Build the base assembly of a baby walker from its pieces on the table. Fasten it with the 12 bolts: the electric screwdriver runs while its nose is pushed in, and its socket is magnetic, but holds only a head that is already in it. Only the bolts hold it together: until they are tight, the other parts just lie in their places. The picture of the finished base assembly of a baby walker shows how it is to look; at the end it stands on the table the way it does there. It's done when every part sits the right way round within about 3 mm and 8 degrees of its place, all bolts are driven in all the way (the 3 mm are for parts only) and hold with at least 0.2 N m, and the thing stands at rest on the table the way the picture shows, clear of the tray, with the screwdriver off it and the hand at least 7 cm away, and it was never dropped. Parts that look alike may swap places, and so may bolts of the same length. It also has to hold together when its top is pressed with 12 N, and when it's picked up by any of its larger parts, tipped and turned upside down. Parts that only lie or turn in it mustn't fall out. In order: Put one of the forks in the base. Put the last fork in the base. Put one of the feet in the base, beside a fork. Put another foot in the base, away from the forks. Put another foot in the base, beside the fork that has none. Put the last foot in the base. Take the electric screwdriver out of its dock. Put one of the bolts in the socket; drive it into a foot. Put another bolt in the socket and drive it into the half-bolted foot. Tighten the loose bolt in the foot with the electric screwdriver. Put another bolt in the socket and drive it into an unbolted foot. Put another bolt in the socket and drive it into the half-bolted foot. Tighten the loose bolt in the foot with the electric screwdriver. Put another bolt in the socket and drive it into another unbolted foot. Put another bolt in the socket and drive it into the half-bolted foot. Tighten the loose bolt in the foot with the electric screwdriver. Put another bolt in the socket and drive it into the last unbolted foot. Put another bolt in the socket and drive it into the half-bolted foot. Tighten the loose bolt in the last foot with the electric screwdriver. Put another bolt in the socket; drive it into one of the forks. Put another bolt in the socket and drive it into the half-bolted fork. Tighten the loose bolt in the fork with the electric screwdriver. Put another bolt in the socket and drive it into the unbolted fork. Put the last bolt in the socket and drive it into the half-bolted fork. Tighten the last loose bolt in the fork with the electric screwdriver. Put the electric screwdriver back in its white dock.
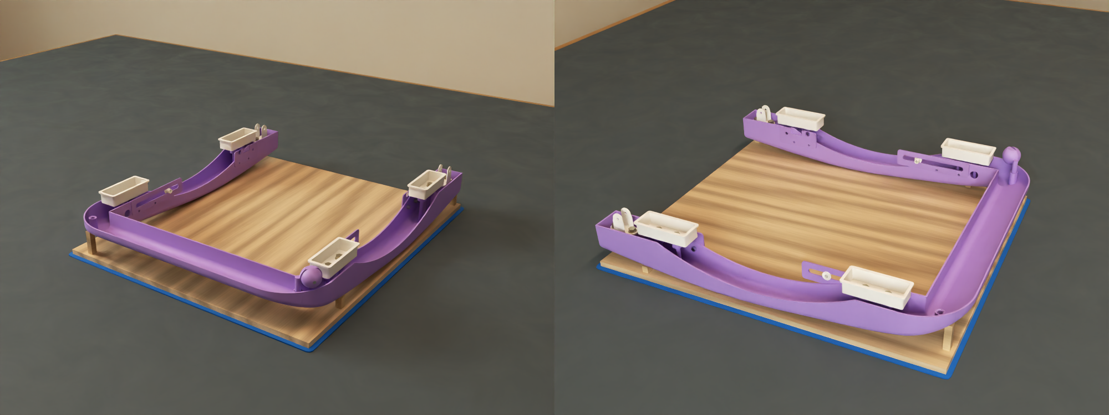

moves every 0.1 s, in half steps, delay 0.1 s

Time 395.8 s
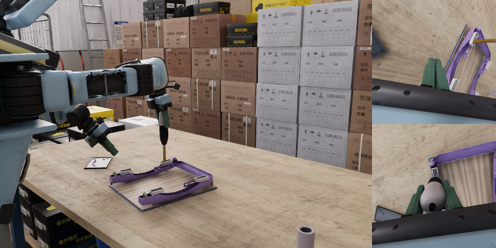C513 R476580597517598512557500418036e462525514 L426610604566575504564446445001e317552623

L517488487529516487500
R503508501 L518488487529516487500
L518488487529516487500
R502508499 L517488489532514488500
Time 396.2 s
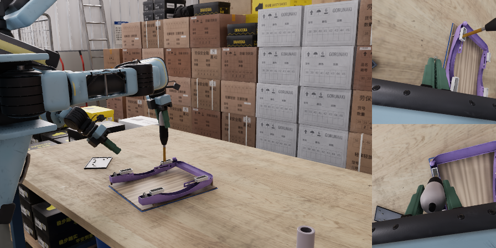C513 R477580597517598512556500417036e462526514 L430607601574566511551455426001e319555622

L517486487532514488500
R502508499 L518486485532514488500
L518488487532514488500
L518488487530514489500
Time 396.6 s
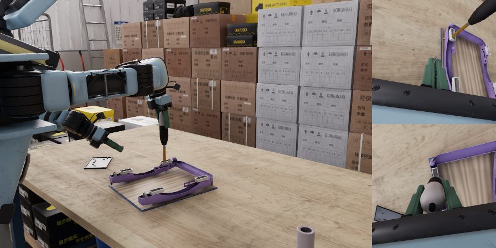C513 R477580597517598512557501418036e462526514 L433604598581556517539471412001e321559621

L518486487530514489500
R500504500 L517486487530512489500
R500498500 L517486487530512489500
R502496499 L513488489524510491500
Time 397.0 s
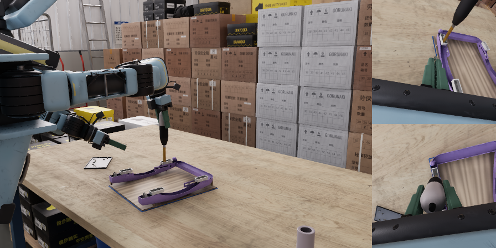C513 R476580597517598512557500418036e462525514 L437601595587545521528490405001e323561619

L510494492517508494500
L505496496509506496500
L501498497504502499500
L500500500
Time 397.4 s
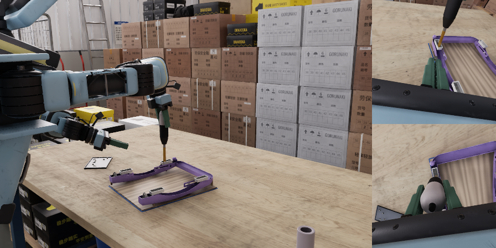C513 R477580597517598512557501418036e462525513 L439599594590539521522500403001e324562619

hold
hold
hold
hold
